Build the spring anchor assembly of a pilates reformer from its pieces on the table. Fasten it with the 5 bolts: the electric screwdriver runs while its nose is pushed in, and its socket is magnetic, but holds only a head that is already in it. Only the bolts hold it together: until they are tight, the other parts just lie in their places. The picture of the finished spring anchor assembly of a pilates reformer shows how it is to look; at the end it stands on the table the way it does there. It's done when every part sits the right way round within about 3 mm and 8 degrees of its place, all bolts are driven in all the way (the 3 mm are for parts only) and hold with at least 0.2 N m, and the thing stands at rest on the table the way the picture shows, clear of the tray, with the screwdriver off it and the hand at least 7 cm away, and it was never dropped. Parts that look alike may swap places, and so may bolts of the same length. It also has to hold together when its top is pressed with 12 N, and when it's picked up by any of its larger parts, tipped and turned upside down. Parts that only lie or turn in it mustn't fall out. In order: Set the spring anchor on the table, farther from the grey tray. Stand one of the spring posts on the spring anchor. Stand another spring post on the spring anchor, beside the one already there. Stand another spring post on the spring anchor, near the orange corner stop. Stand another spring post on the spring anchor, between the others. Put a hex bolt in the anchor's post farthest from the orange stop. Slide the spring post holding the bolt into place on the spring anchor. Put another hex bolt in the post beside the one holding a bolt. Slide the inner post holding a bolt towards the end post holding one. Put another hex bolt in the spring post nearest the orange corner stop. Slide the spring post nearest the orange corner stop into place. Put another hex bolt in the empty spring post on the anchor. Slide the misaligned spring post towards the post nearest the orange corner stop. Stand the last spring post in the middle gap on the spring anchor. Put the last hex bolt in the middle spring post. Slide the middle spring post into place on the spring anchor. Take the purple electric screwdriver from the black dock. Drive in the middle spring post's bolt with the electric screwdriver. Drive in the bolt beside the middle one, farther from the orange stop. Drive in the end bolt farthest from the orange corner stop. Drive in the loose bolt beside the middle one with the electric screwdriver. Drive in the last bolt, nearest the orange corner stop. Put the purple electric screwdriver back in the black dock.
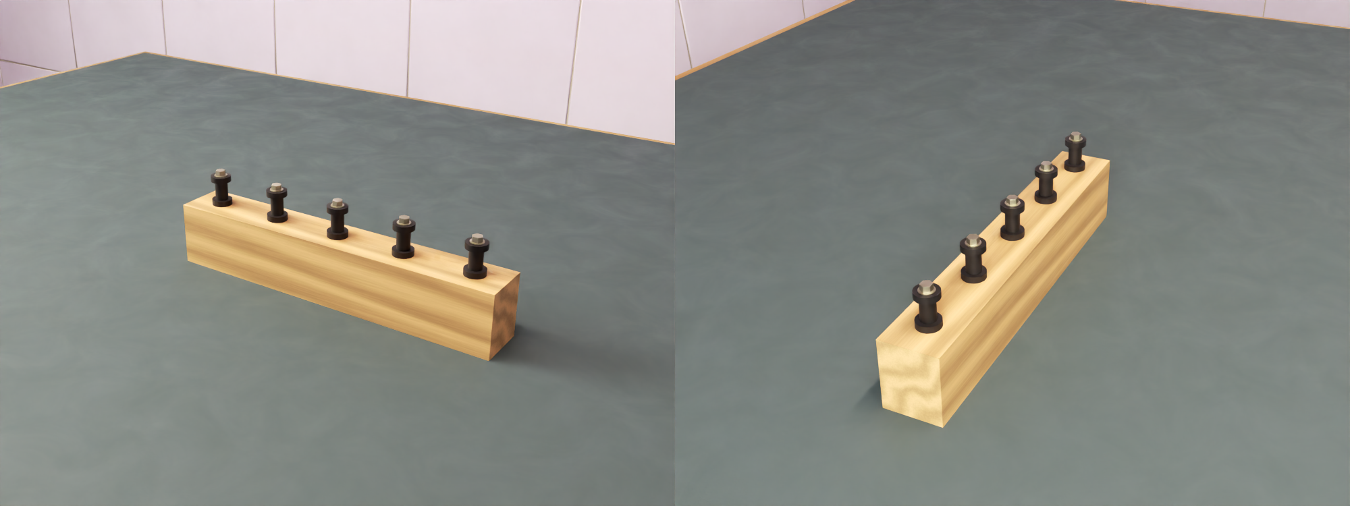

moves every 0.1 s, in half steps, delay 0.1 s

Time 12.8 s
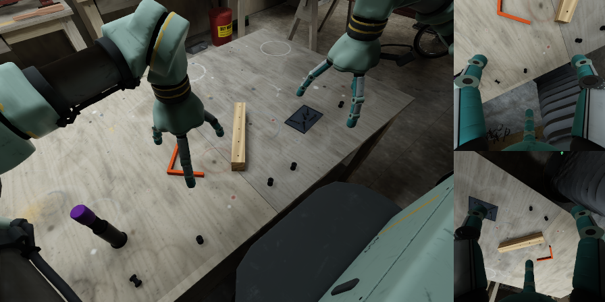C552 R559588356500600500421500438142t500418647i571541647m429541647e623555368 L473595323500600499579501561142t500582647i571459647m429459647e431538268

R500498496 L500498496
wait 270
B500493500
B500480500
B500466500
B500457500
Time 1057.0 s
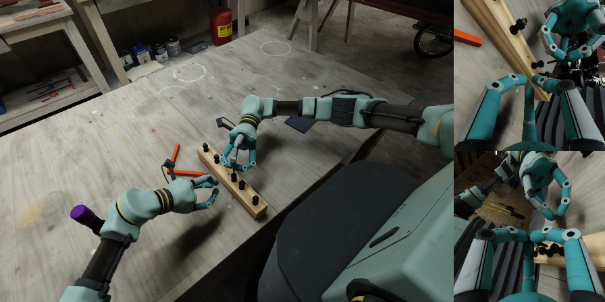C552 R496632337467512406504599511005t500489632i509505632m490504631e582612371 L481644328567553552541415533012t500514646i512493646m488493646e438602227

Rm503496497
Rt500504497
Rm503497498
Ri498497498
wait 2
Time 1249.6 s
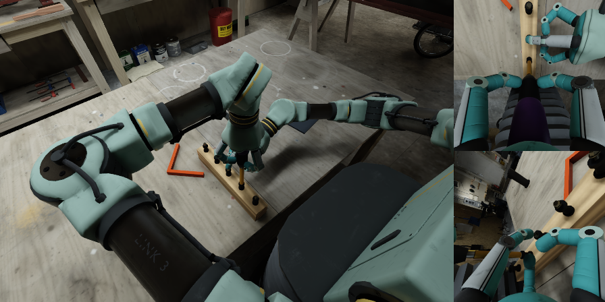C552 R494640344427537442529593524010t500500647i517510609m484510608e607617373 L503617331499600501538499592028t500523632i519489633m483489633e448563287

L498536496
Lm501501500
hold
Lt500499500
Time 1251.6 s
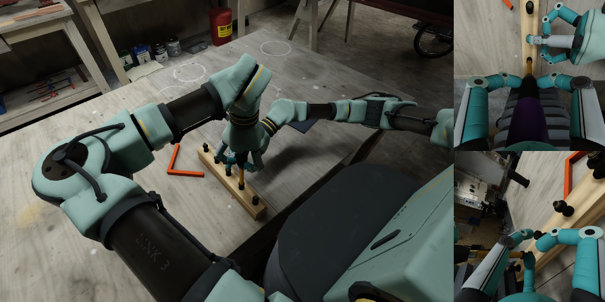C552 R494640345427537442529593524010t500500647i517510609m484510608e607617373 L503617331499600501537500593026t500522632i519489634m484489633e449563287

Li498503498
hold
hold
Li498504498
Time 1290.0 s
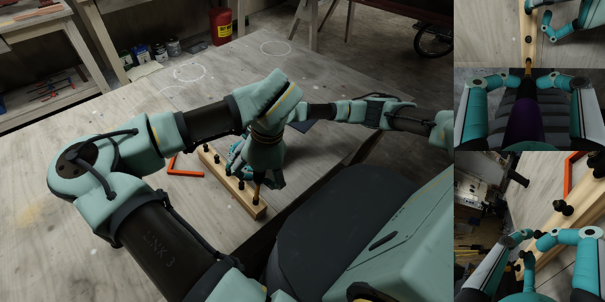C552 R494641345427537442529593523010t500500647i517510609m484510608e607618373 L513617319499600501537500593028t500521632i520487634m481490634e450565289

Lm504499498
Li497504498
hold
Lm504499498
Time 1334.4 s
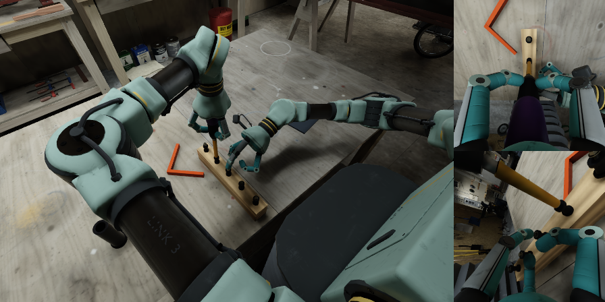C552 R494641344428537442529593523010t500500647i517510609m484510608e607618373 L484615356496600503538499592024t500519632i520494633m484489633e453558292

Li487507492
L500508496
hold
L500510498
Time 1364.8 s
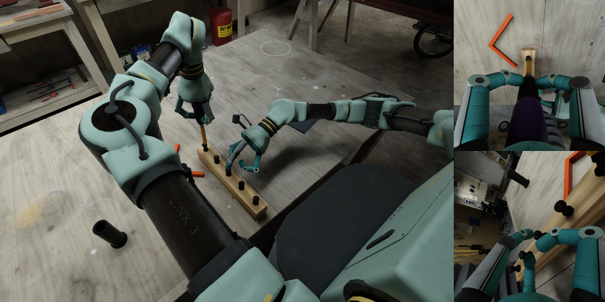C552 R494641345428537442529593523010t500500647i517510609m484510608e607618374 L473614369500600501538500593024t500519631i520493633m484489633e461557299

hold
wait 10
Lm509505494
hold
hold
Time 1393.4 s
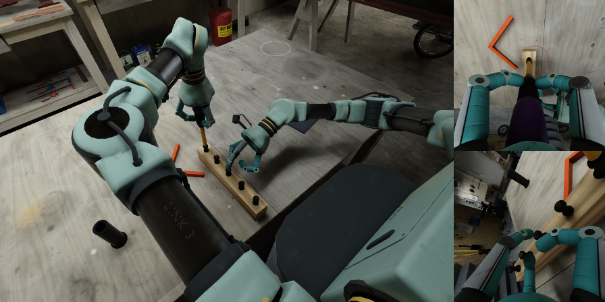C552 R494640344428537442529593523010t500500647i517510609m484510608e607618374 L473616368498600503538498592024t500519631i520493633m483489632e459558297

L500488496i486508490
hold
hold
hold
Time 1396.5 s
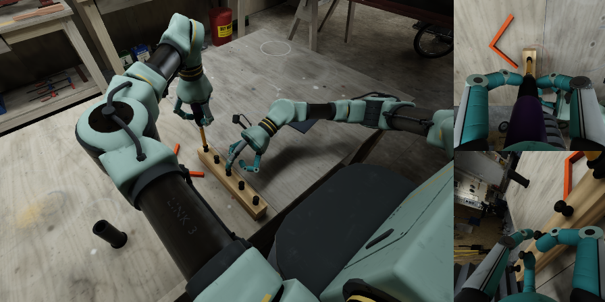C552 R494641345428537442529593523010t500500647i517510609m484510608e607618374 L473615369500600501538500592027t500520632i522493633m481488633e460557299

L500534496
L500540498m501500499
L500544498t500500499i498500499
L500552496i498500500
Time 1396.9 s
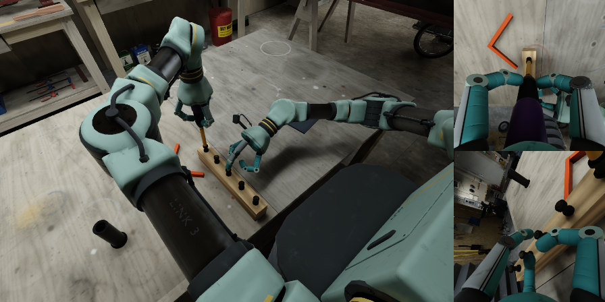C552 R494640344427537442529593524010t500500647i517510609m484510608e607618374 L473616369500600501538499592027t500520632i521493633m482488632e460558299

Lm501501500
Lt500500501
Lt500500501
hold
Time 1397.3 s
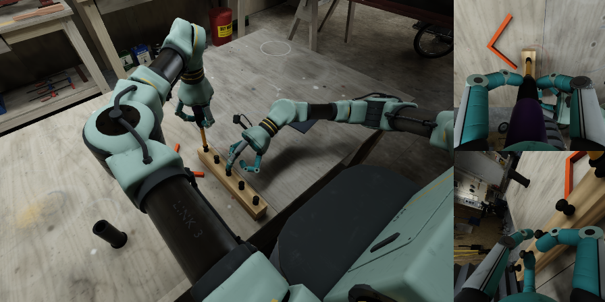C552 R494640344427537442529593524010t500500647i517510609m484510608e607618373 L473617369500600501538499592027t500520632i521493633m482488632e461559299

hold
hold
L498548494
Lm502502501
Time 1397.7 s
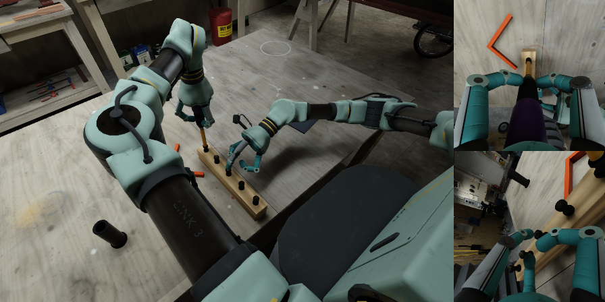C552 R494640344427537442529593524010t500500647i517510609m484510608e607618373 L473617369500600501538499592027t500520632i521493633m482488632e461559300

L498548494
Li498501500
hold
Lm501502499
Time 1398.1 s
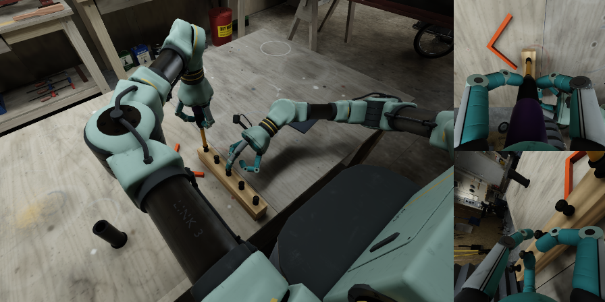C552 R494640344427537442529593524010t500500647i517510609m484510608e607618373 L473617369500600501538499592027t500520632i521493633m482488633e461559300

hold
hold
Lm502501499
Li498501499
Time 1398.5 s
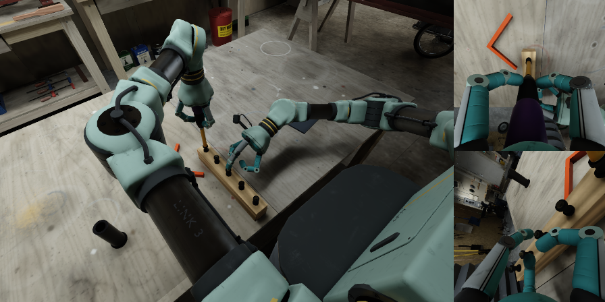C552 R494640344427537442529593524010t500500647i517510609m484510608e607618373 L473617369499600501538499593027t500520632i521493633m482489633e461559300

hold
Lm502501498
hold
L498546494
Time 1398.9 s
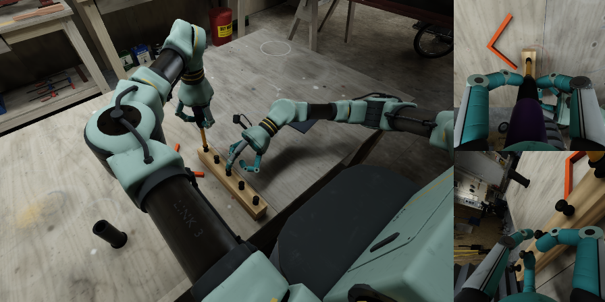C552 R494640344427537442529593524010t500500647i517510609m484510608e607618373 L473617369499600501538499593027t500520632i521493633m482489633e461559300

hold
hold
hold
hold
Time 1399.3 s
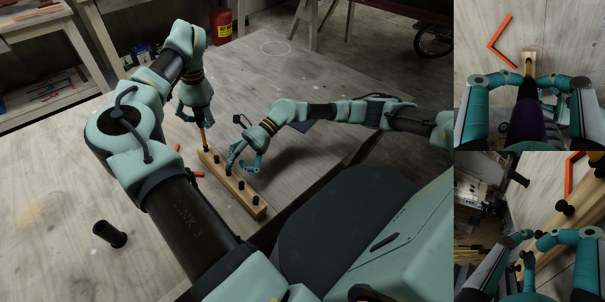C552 R494640344427537442529593524010t500500647i517510609m484510608e607618373 L473617369499600501538499592027t500520632i521493633m482489633e461559300

Lm503501499
Li498501499
Li498501498m503501498
hold
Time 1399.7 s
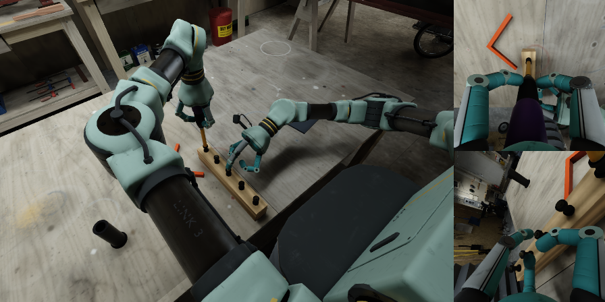C552 R494640344427537442529593524010t500500647i517510609m484510608e607618373 L473617369499600501538499592027t500520632i521493633m482488633e461559300

hold
L498534494
L500520496
L500506496
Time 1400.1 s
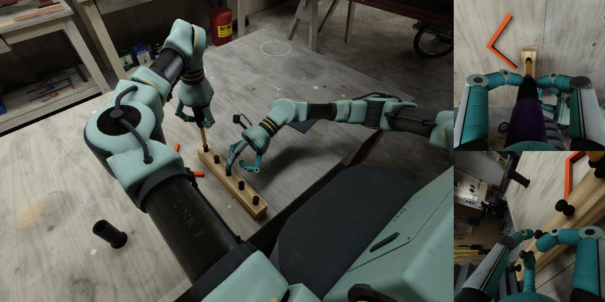C552 R494640344427537442529593523010t500500647i517510609m484510608e607618373 L473617369500600501538499592027t500520632i521493633m482488632e461559300

R500500500 L500492496t500498501i496497499m501501499
R502502500 L500488494t500496501i497496500m500501500
R504506500
R506508500 Lt500499499i495501498m504503498
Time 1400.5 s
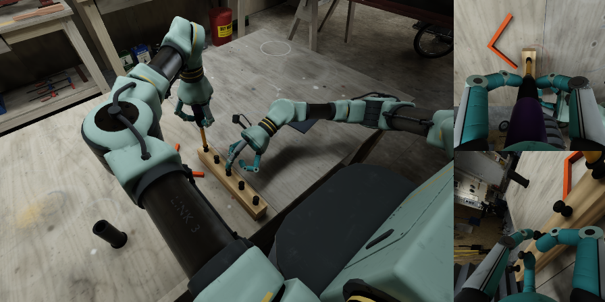C552 R494641345428537442529593523010t500500647i517510609m484510608e607618373 L473616369500600500538500592026t500519633i520490633m481489633e461558299

R506510500 L502496494t500496496i490505494m509505494
R504508500 Lt500492494i486508491m513508491
R502508498 Lt500492494
R502506498 Lm512506492
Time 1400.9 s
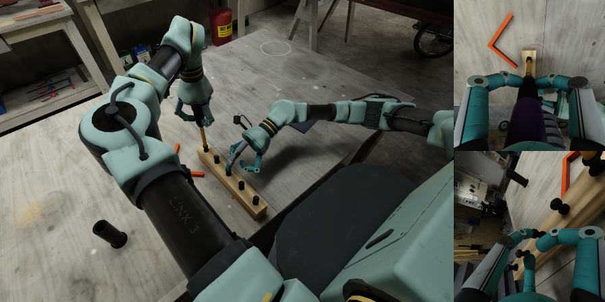C552 R495642345427537442529593523011t500498648i517510609m484510608e608619373 L473616369500600500538500592024t500518632i519491633m483490632e461558299

hold
Rt500504498
L500496496
Rt500505497
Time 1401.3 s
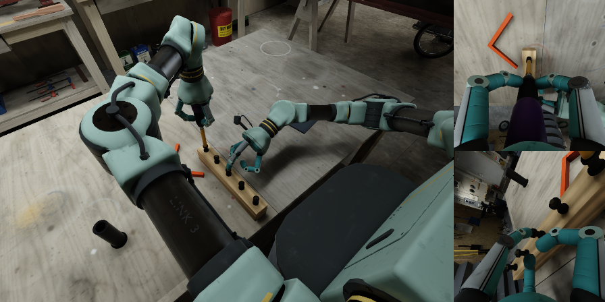C552 R495642345427537442529593523012t500497648i517510609m484510608e608619373 L473616369500600500538500592024t500518632i519491633m483490632e461558299

Rt500506497
Rt500507496 Li487507491
Lm512505492
Rt500508496
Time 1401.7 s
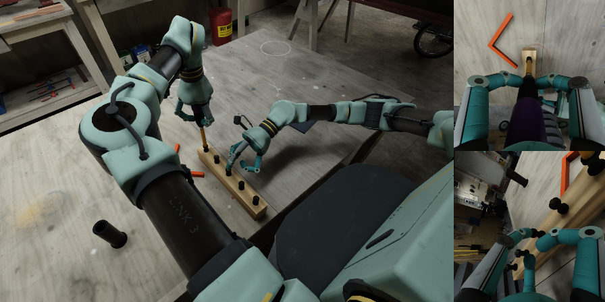C552 R495642345427537442529593523011t500497648i517510609m484510608e608619373 L473616369500600500538500592024t500518632i519491633m483490632e460558299

hold
Rt500508496 Li487508491
hold
Rt500509495
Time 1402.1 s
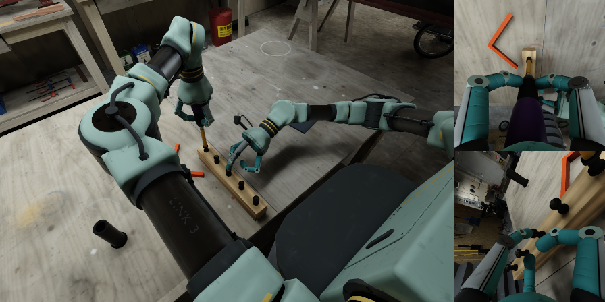C552 R495642345427537442529593523011t500498648i517510609m484510608e608619373 L473616369500600500538500592024t500518632i519492633m483490632e460558299

Lm512505492
hold
Rt500509495
hold
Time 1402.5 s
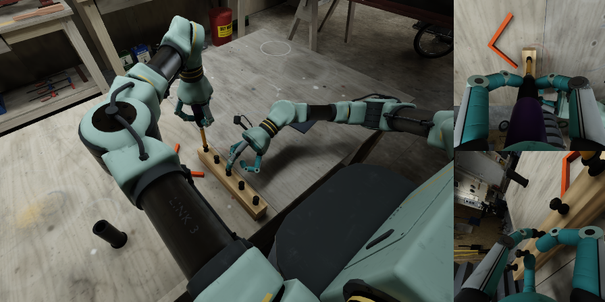C552 R495642345427537442529593523011t500499647i517510609m484510608e608619373 L473616369500600500538500592024t500518632i520492633m483489632e460558299

Rt500510495
hold
Rt500510494 Li488508491
hold
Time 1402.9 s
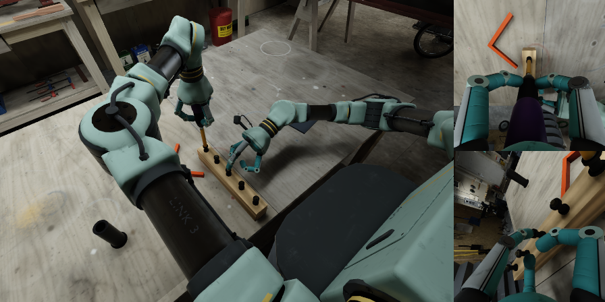C552 R495642345427537442529593523010t500500647i517510609m484510608e608619373 L473616369500600500538500592023t500518632i519492632m484490632e460558299

Rt500507495 Lt500491495i486505492m511508493
Rt500507496 Lt500491495
Rt500507496
Lm512507492
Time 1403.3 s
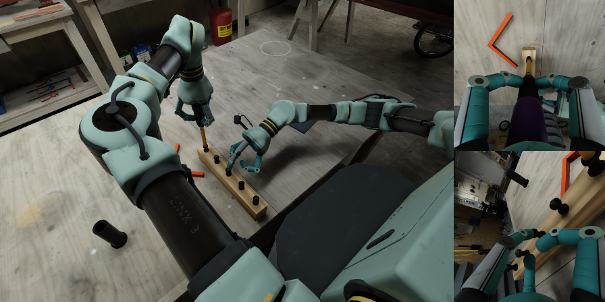C552 R495642346427537442529593523010t500501646i517510609m484510608e608619373 L473615369500600500538500592023t500518632i519492632m483490632e461557299

Lm513507492
hold
Rt500506496
hold
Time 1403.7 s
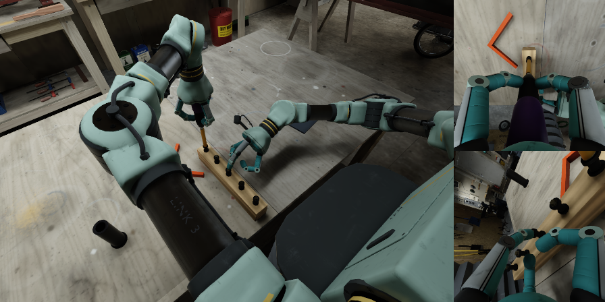C552 R495642346427537442529593523010t500501646i517510609m484510608e608619373 L473615369500600500538500592023t500518632i519492632m483490632e461557299

L500496496
Rt500506497 L498490496
L494478492
R500504494 L488464486i487507492
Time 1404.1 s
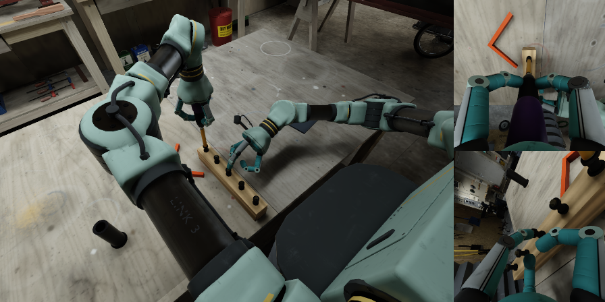C552 R495642346427537442529593523010t500500646i517510609m484510608e608619373 L473615369500600500538500592023t500518632i519491633m483490632e461557299

R500500494 L471452467m514506491
R498494492 L452450444i487507491
R500486494 L431460416
R502478496 L412466397e423488407
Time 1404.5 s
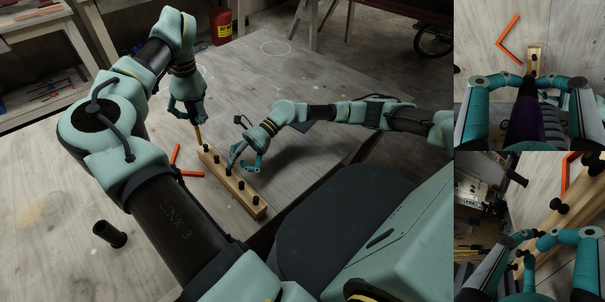C552 R495642345427537442529593523011t500503645i517510609m484510608e608618373 L467609363500600500538500592023t500518632i519492633m483490633e455553293

R514466506t500503498 L406476385
R527456519502498500500t500499500 L404482381
R549450538502492500500t500495503 L408488383
R574452558502484498500t500495503 L408488385
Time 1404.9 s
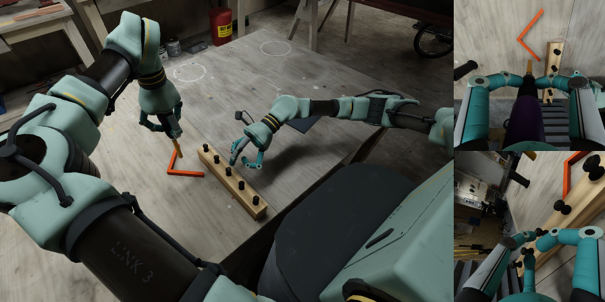C552 R497638347428538442529593524013t500505644i517510609m484510608e609616374 L454606348500600500538500592023t500518632i519492633m483490633e445552280

R593454575502478498500 L408486383
R605456586500474498500t500498501 L406482381
R607456590500472500500 L406482379
R605458590498470502500 L406484381
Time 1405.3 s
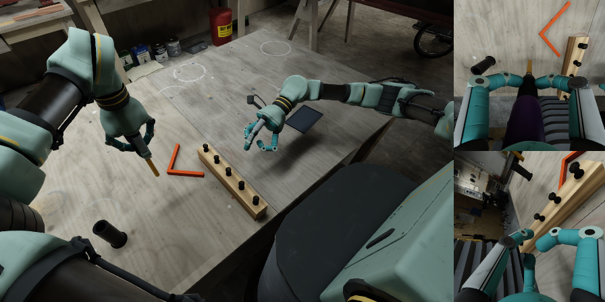C552 R513631359436539434527592528010t500500647i517510609m484510608e619607379 L437604328500600500538500592023t500518632i519492633m483490633e435550258

R591462577498474502500 L408486385
R572470558498480502500 L410488389
R547478534498486500500 L418492397
R527486517 L429496406
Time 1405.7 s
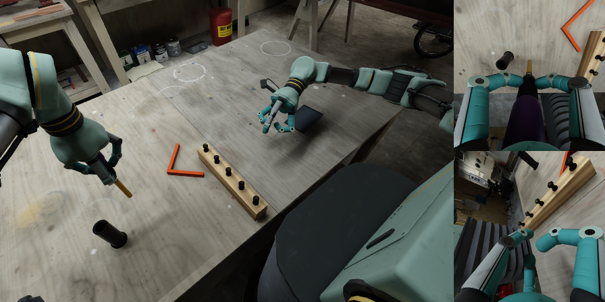C552 R524626369443538427523592530010t500500647i517510609m484510608e621602381 L425603314500600500538500592023t500518632i519492633m483490633e432550245

L437498416
L445502426
L454502440
L466500455i487508491
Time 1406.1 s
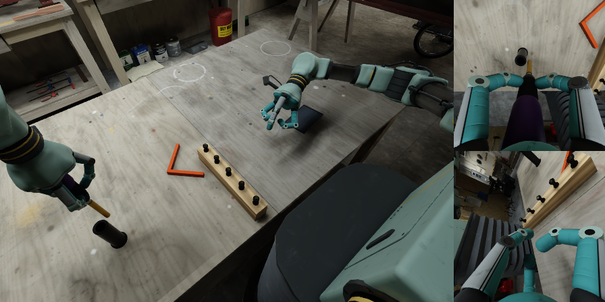C552 R527625370445538425523592531010t500500647i517510609m484510608e622600381 L415603301501600500538500592023t500518632i519492633m483490633e431550233

L479500471
hold
Li486507490m513506491
hold
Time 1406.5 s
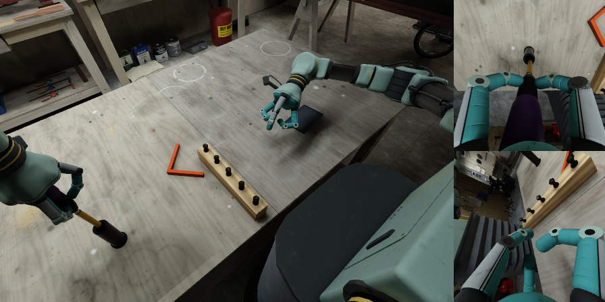C552 R527625370445538425523592531010t500500647i517510609m484510608e622600381 L411604297500600500538500592023t500518632i519492633m484490632e431551229

hold
hold
Lt500492495
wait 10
Li486508489
hold
hold
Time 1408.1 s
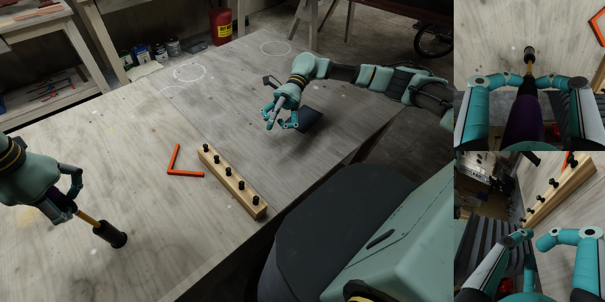C552 R526625370445538425523592531010t500500647i517510609m484510608e622600381 L411604297500600500538500592023t500518632i519492633m484490632e431551229

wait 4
Lm512506491
hold
hold
hold
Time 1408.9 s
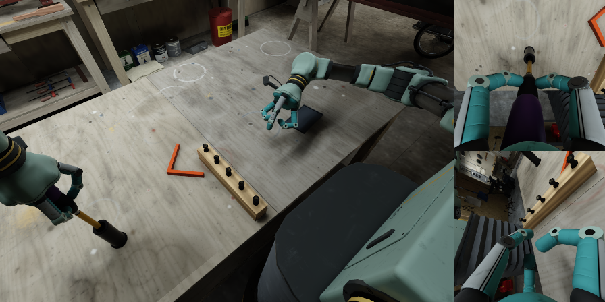C552 R526625370445538425523592531010t500500647i517510609m484510608e622600381 L411604297500600500538500592023t500518633i519492633m484490632e431551229

hold
hold
hold
hold
hold
hold
Li485507489
hold
hold
hold
Lm512506492
hold
hold
hold
hold
hold
hold
hold
hold
hold
hold
hold
hold
hold
Li485508489
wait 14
Li485508488
hold
hold
hold
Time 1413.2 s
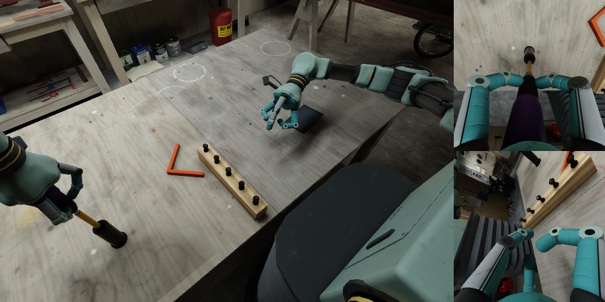C552 R526625370445538425523592531010t500500647i517510609m484510608e622600381 L411604297500600500538500592023t500518633i519492633m484490632e431551229

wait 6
L502496498500500502500
L504500498500500504500
L504508498500500506500
L506524500502500508500
L506542500502500508500
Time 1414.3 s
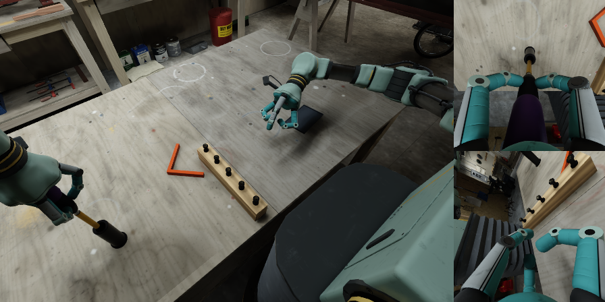C552 R527625370445538425523592531010t500500647i517510609m484510608e622600381 L411605296499600500538501592023t500518633i519492633m484490632e431552228

L506562500
L504578498500500504500
L502588498
L502594498
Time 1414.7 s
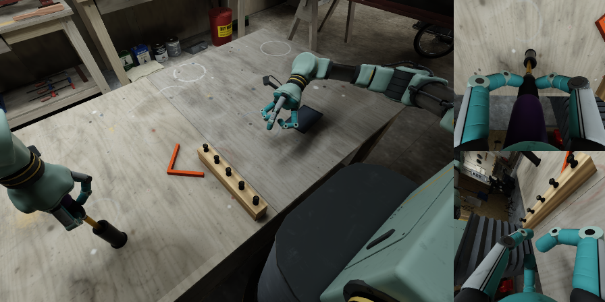C552 R527625370445538425523592531010t500500647i517510609m484510608e622600381 L411613297496600501538501592023t500518633i519492633m484490632e430555227

L504592498
L506582498
L506564498
L504546500
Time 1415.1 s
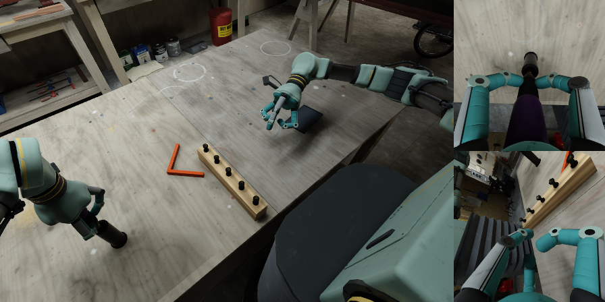C552 R526625370445538425523592531010t500500647i517510609m484510608e622600381 L411628297495600500538501592023t500518633i519492633m484490632e429563227

L504526500
L502514500
hold
L502500496i486508489
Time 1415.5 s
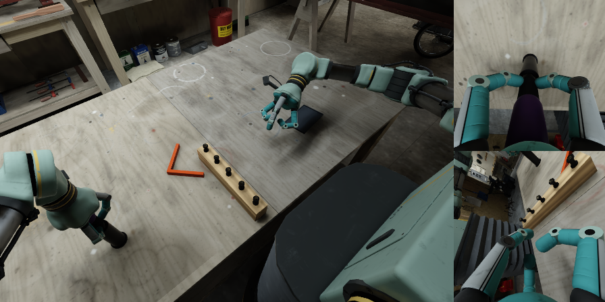C552 R526625370445538425523592531010t500500647i517510609m484510608e622600381 L411634297495600501538501592023t500519633i519492633m484490632e429566228

hold
hold
hold
hold
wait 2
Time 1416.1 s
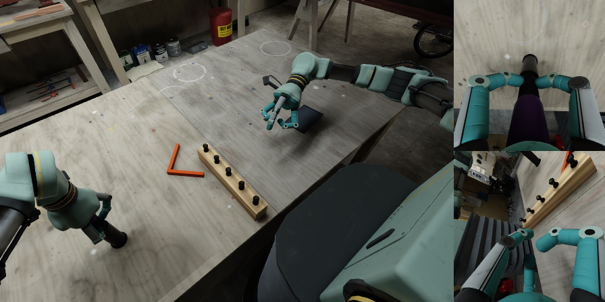C552 R527625371445538425523592531010t500500647i517510609m484510608e622600381 L411634297495600501538501592023t500519633i519493633m484490632e429566228

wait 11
L502500496t500495497i492504495m506503496
Lt500499500i499500500m501500500
Lt500502500i501499500m499499500
Lt500503500i503498500m497498500
Lt500504500i504498500m496498500
Lt500508500i506495500m493496500
Lt500512502i512491506m487493505
